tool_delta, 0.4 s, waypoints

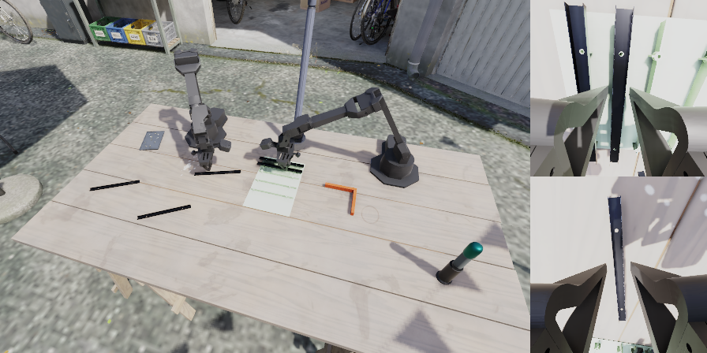R -278 878 884, 0 100 1, -5 -1 100, 27. L 67 896 889, 0 100 0, -30 0 -95, 24. Camera 1683, -2 73 68, 100 3 0

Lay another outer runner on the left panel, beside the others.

R499500528500500500500 L499502476500499500500
